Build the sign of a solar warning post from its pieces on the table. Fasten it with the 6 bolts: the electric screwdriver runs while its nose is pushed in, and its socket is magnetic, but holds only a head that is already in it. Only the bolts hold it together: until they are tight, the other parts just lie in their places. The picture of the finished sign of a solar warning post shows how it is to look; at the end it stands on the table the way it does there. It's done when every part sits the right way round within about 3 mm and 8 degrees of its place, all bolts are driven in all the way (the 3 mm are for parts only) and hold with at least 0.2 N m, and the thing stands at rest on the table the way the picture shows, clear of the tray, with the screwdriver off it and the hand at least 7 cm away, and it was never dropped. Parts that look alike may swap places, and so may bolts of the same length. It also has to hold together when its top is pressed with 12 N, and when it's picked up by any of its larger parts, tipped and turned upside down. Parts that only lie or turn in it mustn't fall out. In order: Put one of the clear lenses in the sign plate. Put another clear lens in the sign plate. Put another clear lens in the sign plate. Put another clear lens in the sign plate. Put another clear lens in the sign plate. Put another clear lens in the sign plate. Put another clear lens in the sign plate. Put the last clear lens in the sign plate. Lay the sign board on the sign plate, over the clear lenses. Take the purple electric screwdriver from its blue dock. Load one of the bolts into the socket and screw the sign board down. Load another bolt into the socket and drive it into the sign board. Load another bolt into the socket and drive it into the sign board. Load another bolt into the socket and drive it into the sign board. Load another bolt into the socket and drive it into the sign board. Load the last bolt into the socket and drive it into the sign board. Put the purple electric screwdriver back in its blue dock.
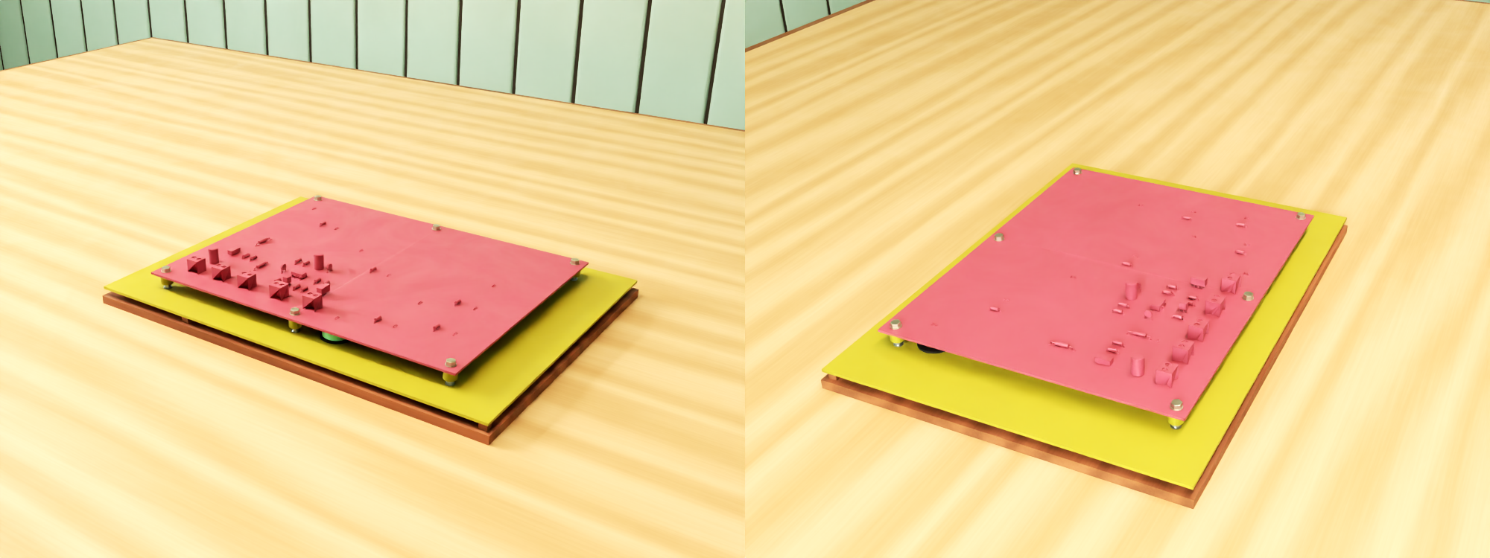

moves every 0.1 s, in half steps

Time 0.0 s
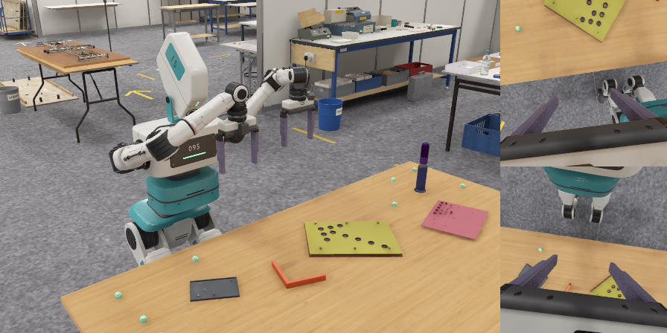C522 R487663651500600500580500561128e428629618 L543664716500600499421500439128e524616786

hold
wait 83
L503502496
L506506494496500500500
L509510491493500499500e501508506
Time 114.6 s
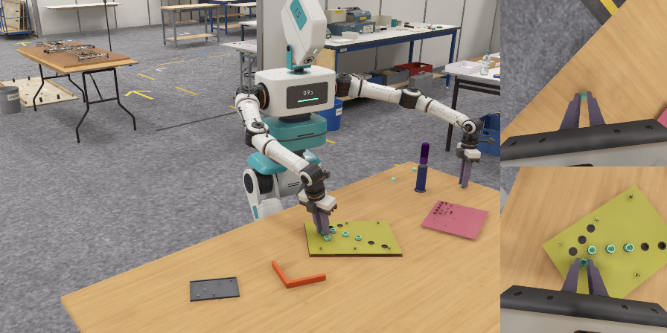C522 R561724639521595521572500430019e503644683 L727726741500600500502500400017e676642794

R499506498483500516500
R499506498477500521500
R500506500477500521500
R500506500479500520500
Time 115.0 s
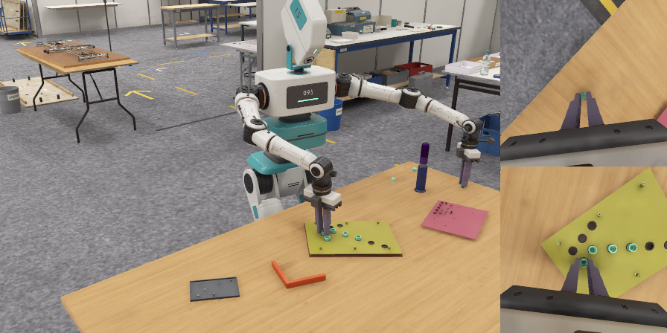C522 R562724639506600507572500430019e502641682 L727726741500600500501500400014e677642794

R500506500485500515500
R500506500491500509500
hold
hold
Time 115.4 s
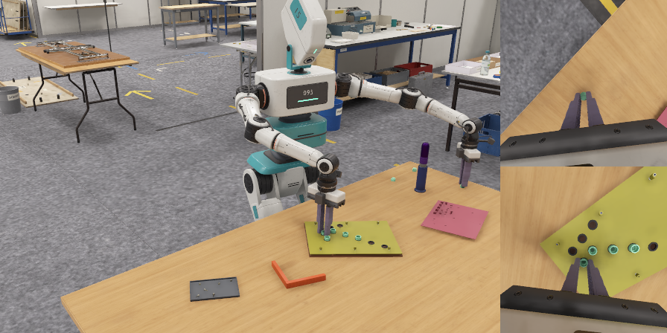C522 R562724639498600499572500430019e503639682 L727726741500600500501500400014e677642794

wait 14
R500506500500500500515
R500506500500500500508
hold
hold
hold
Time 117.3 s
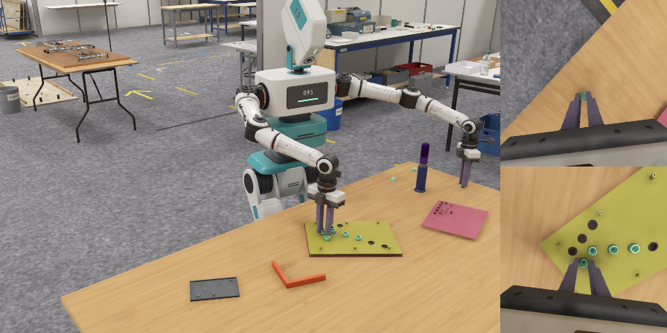C522 R562725639499600499572500430027e503639682 L727726741500600500501500400014e677642794

hold
R500494500 L499494498
R499478498501500497500 L499474498
R502462504502502495500 L494450494500498504500
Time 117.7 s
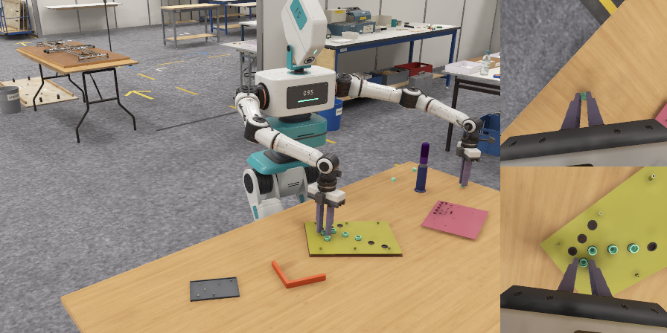C522 R562723639499600499572500430027e502638682 L727723740500600500501500400014e677641795

R505452518506504490500 L481426481497496511500
R512450527510504481500 L470414469493494517500
R513454534513504477500 L463410461491494521500
R513456536514506475500 L457410453490494524500
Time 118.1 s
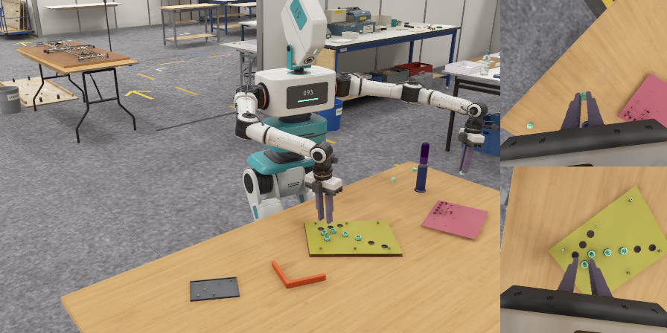C522 R564712644512599505569496428027e493635681 L721705734489599495505495400014e677634792

R515458537515506474500 L452410453491492525500
R515460537517506473500 L449410455491492525500
R515460537517506473500 L445412457489494526500
R515460537518506474500 L440416460490494528500
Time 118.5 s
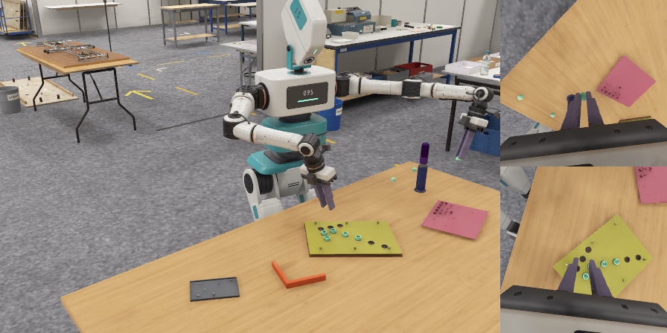C522 R567703652533593515564490424027e482635682 L710685724470594486512489401014e675628784

R515458537518506474500e459500508 L432418462491492530500
R517456536515506474505 L427420462489492531500
R515456537515506474500 L421424463489492531500
R515458537518504474500 L418430462490492532500
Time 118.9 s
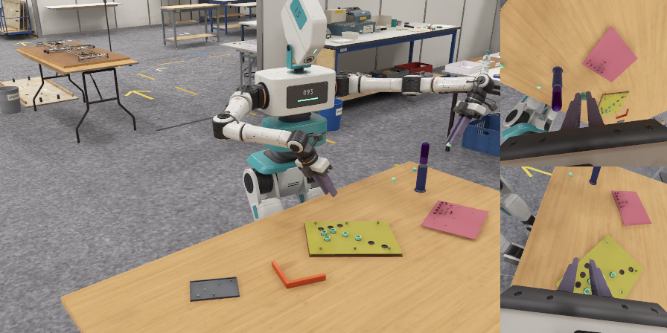C522 R571693661551583524558487420027e472636684 L694667715451584477521485403014e674624783

R514456535518504474500 L413436460491494534500
R514456535518504474508 L407442462489494535500
R513454536518504474500 L402448469489492535500
R512454535518504474509 L398456475491494534500
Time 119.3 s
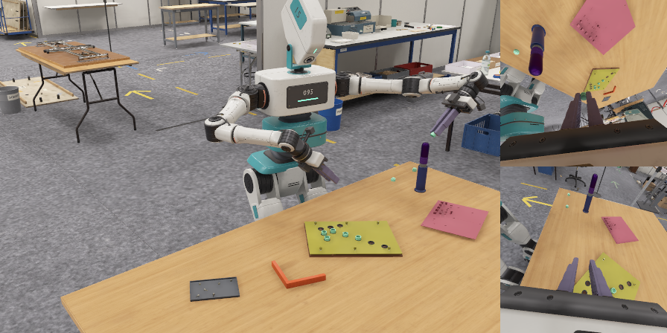C522 R574683669567567532553488416035e465639687 L673654707433567468530485406014e676628788

R510456536520504473500 L393464478491494534500e511532542
R512456535521504475500 L390472477491494534500
R513456536519502476500 L390482482491496534500
R512456535518502474500 L391490483493496533500e505536534
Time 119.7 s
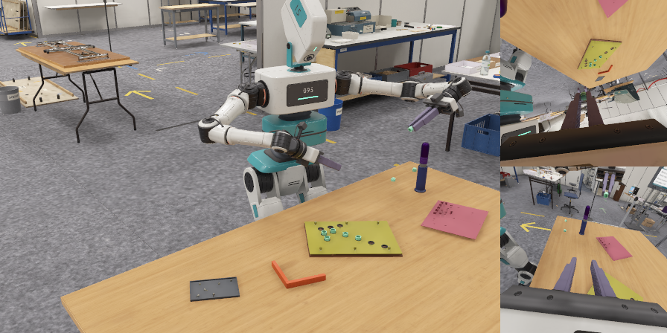C522 R576673677579548538548491413036e459642690 L649647703420547462537488408014e678635796

R511452533520502473500 L392494485493496533500
R509452534521502475500 L392498490494496531500
R511452533519502476500 L395502495493498529500
R512454535518502474500 L396508497493498529500e498532517
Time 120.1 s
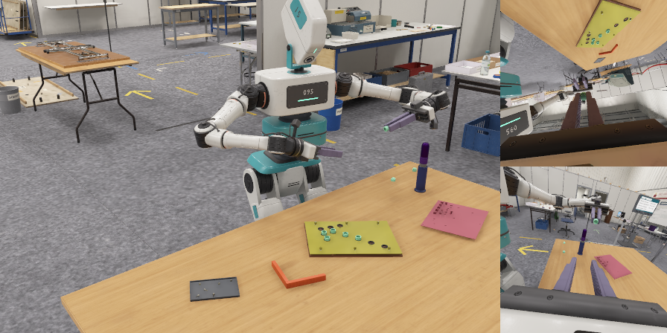C522 R579662684587526542545495411036e455647694 L625646700413526459541493409014e678643802

R513454536519500476500e490520510 L397514494495498528500
R516458534518500479500 L398516496495498525500
R521464532515500481500 L402516498494498523500
R525474530512500484500 L413512499495498521500
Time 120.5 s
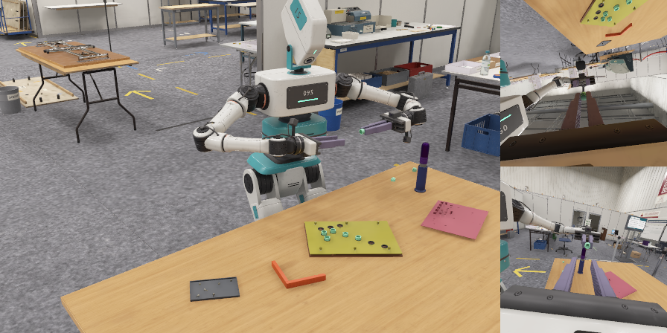C522 R583653692590506544544499410036e454652695 L602649700410506457543498410014e676651803

R531482524508500489500 L434508492498500513500
R534492521 L460504490498500505500
R530498518 L481502494
R523500513 L496502500
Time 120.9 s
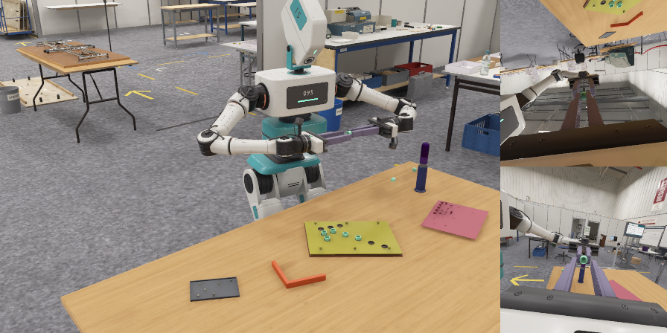C522 R590651697590500544544500410036e459655694 L592649698410500457543500410014e674656799

hold
R503500501
R500500500500500500465
hold
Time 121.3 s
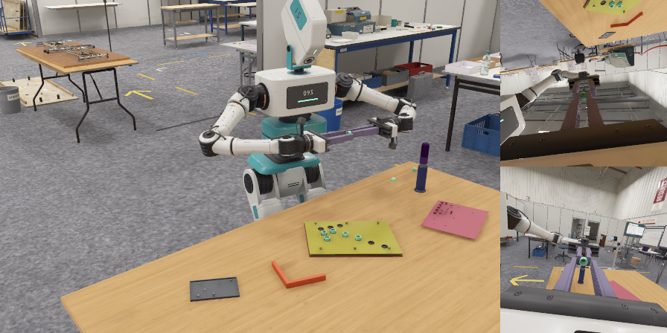C522 R591651697590500544544500410036e460655694 L592650698410500457543500410014e674656800

hold
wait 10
L500500500500500500515
L500500500500500500512
hold
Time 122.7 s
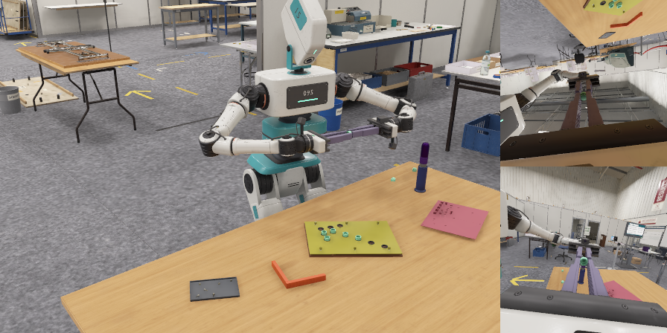C522 R591651697590500544544500410018e460655694 L592650698410500457543500410014e674656800

hold
hold
hold
hold
L508500502
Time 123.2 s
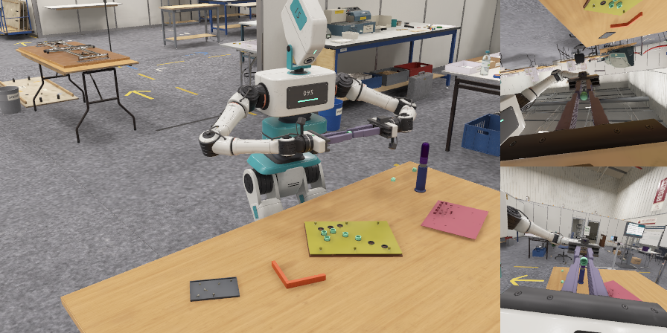C522 R591651697590500544544500410018e460655694 L592650698410500457543500410026e674656800

L518502508
L522502511
L519500510
L513500507
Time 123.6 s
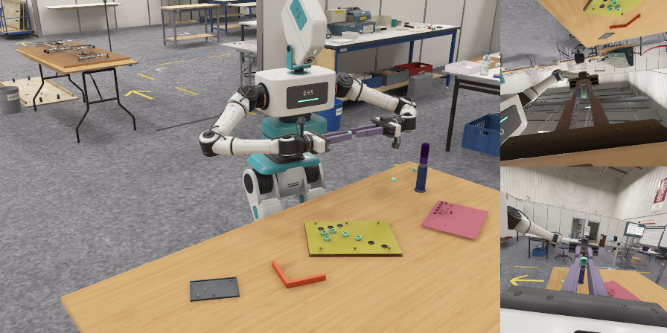C522 R591651697590500544544500410018e460655694 L596650700410500456544500410026e675655803

hold
hold
L500500500
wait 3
R503500501 L503500501 B499500505
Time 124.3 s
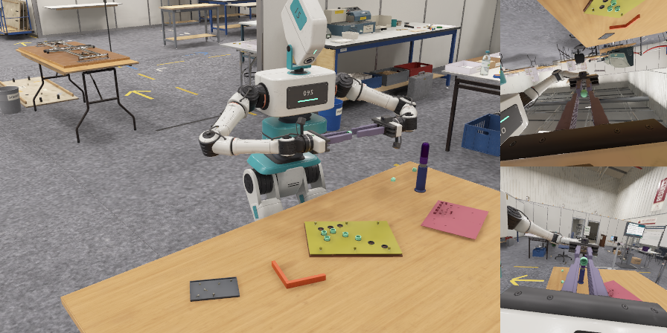C522 R591651697590500544544500410018e460655694 L597650701410500457543500410026e675655803

R510500506500498500500 L510500506500498500500 B498500517
R523500513500494500500 L524500515500492500500 B497500532
R535500520500490500500 L535500522500488500500 B496500546
R538500525500488500500 L537498526500490500500 B494500557
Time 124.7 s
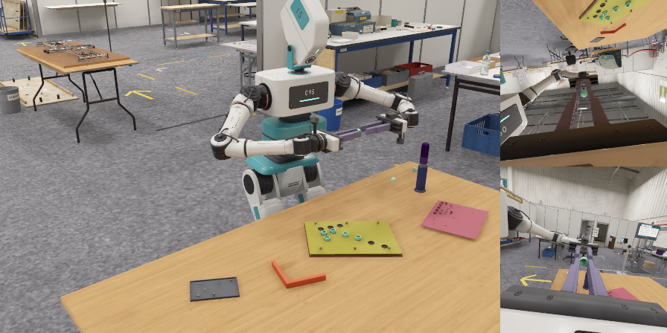C522 R604651706583500556556500417018e475656686 L609650710417500444556500417026e673654823

R534500525500490500500e543498486 L530500527500490500500 B493499564
R525498521500492500500 L521500523500492500500 B493499568
R514498513 L512500514500496500500e499484523 B493500568
R506500506 L506500506500498500500 B493500565
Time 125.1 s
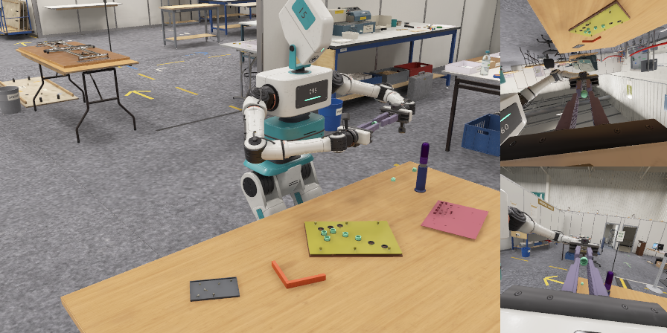C522 R624651729565500576576500435018e505656677 L628650734435500424576500435026e662650860

R497500499 L499498498 B494500559
R489502488500504500500 L492500489500504500500 B495499549
R485502476500506500500 L485500476500508500500 B497499535
R479500468500508500500 L479500466500510500500 B498500521
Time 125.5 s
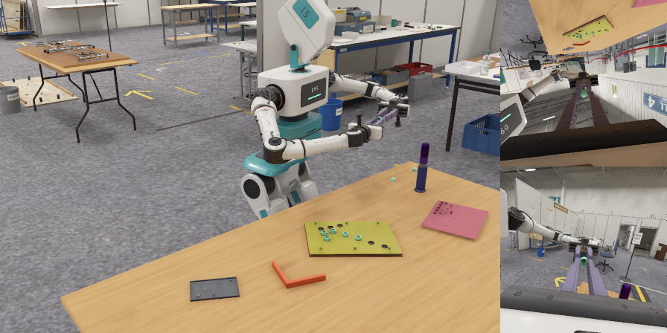C522 R631651742555500584584500445018e520656674 L634650748445500416584500445026e650651876

R476500463500512500500 L477500462500512500500
R477498465500512500500 L479500466500510500500
R480500472500508500500 L482500471500508500500
R490500485 L491500482
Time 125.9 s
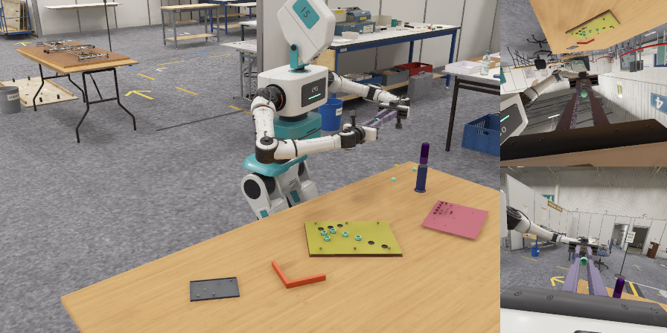C522 R626651736560500580580500440018e511655673 L630650741440500420580500440026e653655868

R497500495 L497500495500502500500
L500500500
hold
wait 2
R500500500500502500500
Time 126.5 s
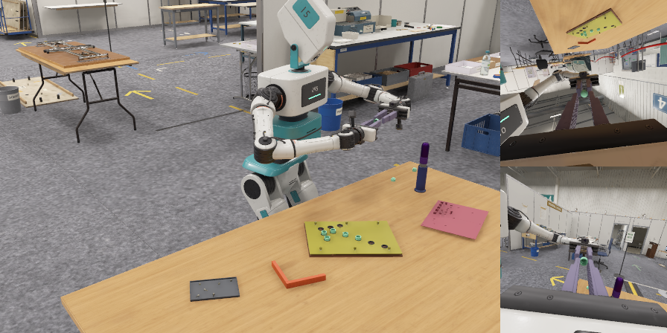C522 R626651735560500580580500440018e511655673 L629650741439500421579500439026e653655867

R500500500500500500500
hold
hold
R498500496 L502500504
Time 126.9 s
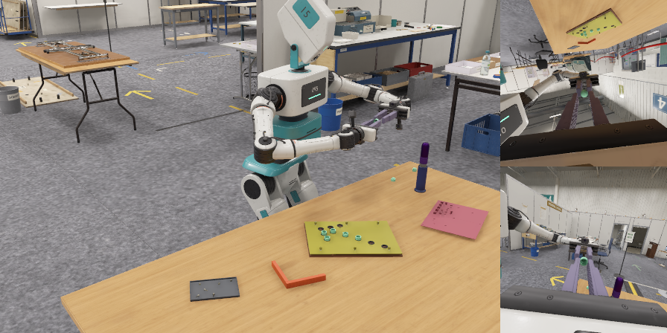C522 R626651735560500580580500440018e511655673 L629650741439500421579500439026e653655867

R487502484498500501500 L511502517502500499500
R478508467496500502500 L521508527503500496500
R468526449486498508500 L522522524509502486500
R462546434476498515500 L518538517515502478500
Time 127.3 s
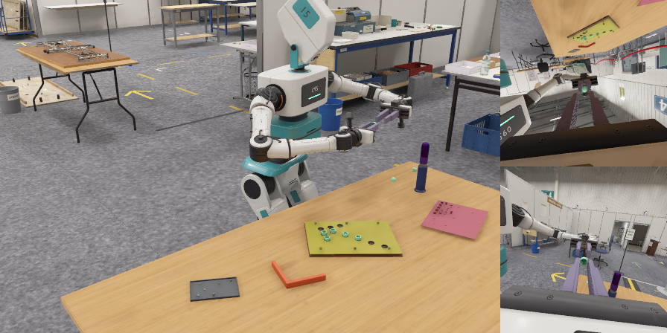C522 R621654728560506580580499440018e506652672 L633652745439506421579498439026e653653870

R461560428471498518500 L517546511521502475500
R459568429469496519500 L516548509522502473500
R458568425470496521500 L518550508522502473500
R457566423468496521500 L517548511522502473500
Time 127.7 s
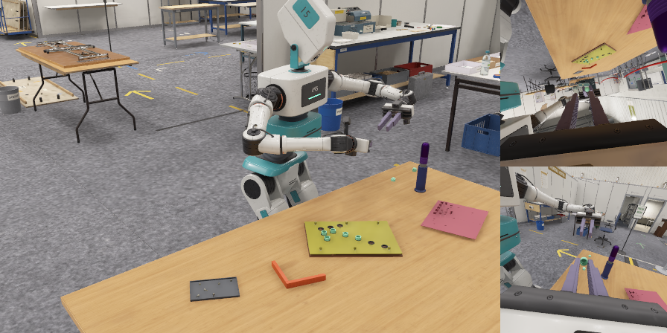C522 R612668712556532577581498442018e500646671 L637663748441530425577492437026e654647870

R457566423467496520500 L517546511522504473500
R458568425467496520500e494476497 L517546511523504472500
R458564425467496520500 L520546512523504472500
R458562422467496520500 L520546512522506473500
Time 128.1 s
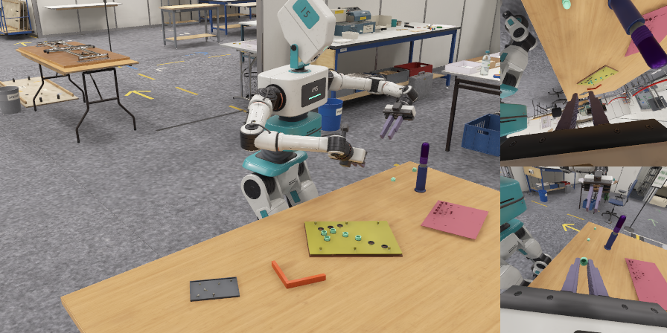C522 R602682694547557567584496445018e499641670 L641673750448554434573487433026e656643868

R458564422470496521500 L520548512523506474500
R457564423470496521500 L520546512523506474500
R454564423467496520500 L520546512523506474500e510480476
R453564421467496520500 L519546515523506474500
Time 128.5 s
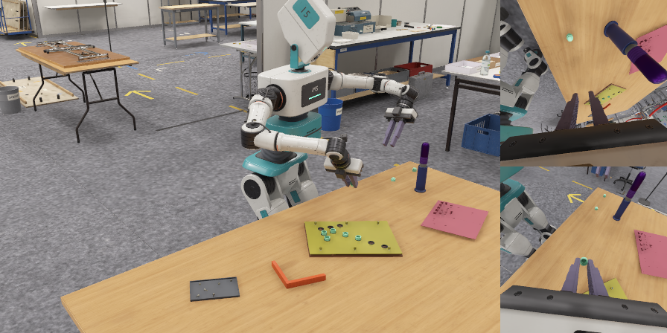C522 R592697677535578553586497449018e499640670 L646684753458574447566485427026e659640862

R455562420468496521500 L519544515523506474500
R457562423470494521500 L521544514525508475500
R461560428472494520500 L521544514525508475500
R465560435475496518500 L521544514523508476500
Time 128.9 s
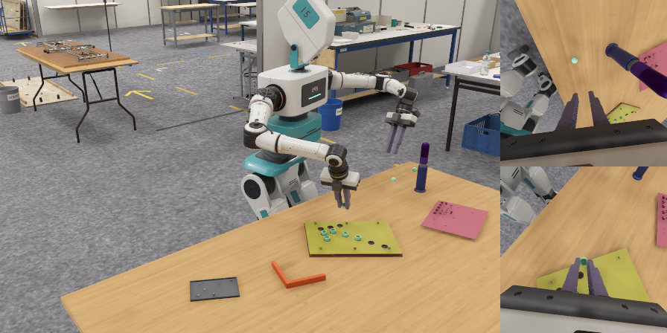C522 R582711660520592535588499453018e502640670 L650694756471589464559487421026e661637855

R476554459483498511500 L519544515523508476500
R489544483491500505500 L520542516526508477500
R497526495 L523540517526508477500
L523540517524508478500
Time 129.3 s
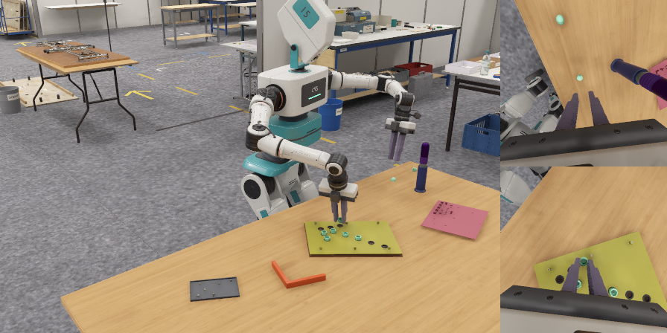C522 R579720654514595528589500454018e504642670 L655704760486598483552493415026e662636846

L520542516525508480500
L519544515522508481500
L514544509514506488500
L506540506506502494500
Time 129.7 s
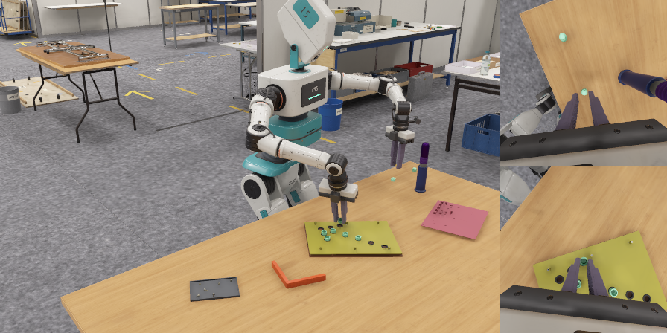C522 R579720654514595527589500454018e504642670 L659713763499600499547500412026e662637838

L501524502
L500506500
hold
hold
L500500500
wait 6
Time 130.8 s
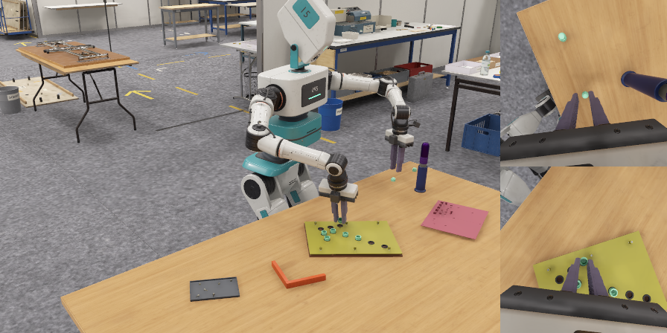C522 R579720654514595528589500454018e504642670 L659716763500600500547500412026e661638838

R500504500 L499506498502502499492
R499512498 L493518495
R499516498 L489528492500500500500
R499514498 L490536494
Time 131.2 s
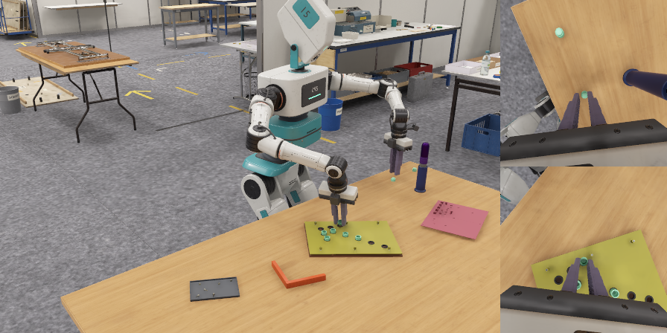C522 R579722654514595528589500454018e504643670 L658721762500600500546500411018e661640836

R500510500 L493536495
R499506498 L494528494
R498506496 L500518496
R497508495
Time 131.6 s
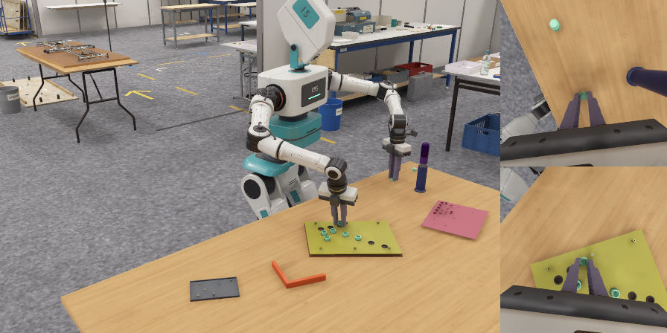C522 R579723653515595528589500454018e504644670 L657726761500600500546500411018e661643834

R497508495498500501500
R496508493495500503500
R496508493488500507500 L500502500500500500482
R497508495477500512500e501484497
